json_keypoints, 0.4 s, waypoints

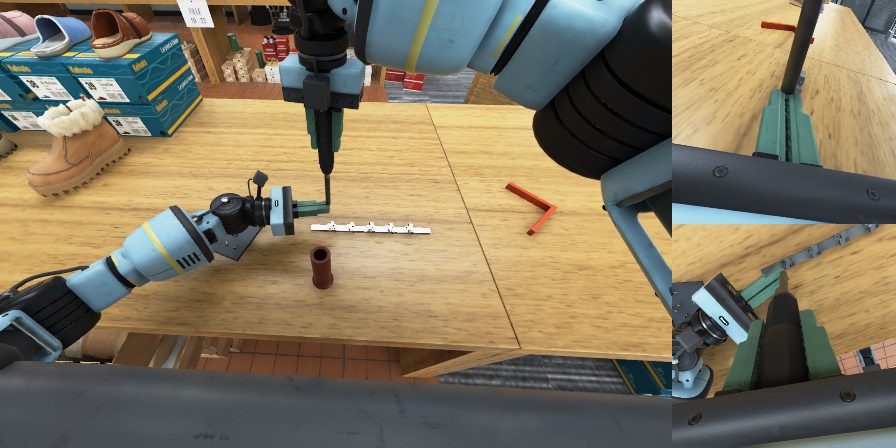R 562 39 1019, 0 0 -100, -17 -99 0, 27. L 561 49 845, 21 -98 -7, -98 -21 0, 2. Base. Camera 205 4 1253, 60 3 -80, 5 -100 0
{"right": {"points": [562.1, 38.9, 1138.8, 566.0, 62.5, 1018.9, 557.9, 15.9, 1018.8]}, "left": {"points": [536.4, 166.0, 854.0, 550.7, 46.7, 845.2, 571.8, 51.2, 845.2]}, "base": [0.0, 0.0, 0.000]}

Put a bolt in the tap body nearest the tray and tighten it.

{"right": {"points": [562.0, 39.2, 1136.3, 563.4, 49.1, 1016.3, 559.9, 29.4, 1016.3]}, "left": {"points": [536.2, 165.9, 852.5, 551.2, 46.4, 847.9, 571.1, 50.7, 847.8]}, "base": [0.0, -0.2, 0.000]}
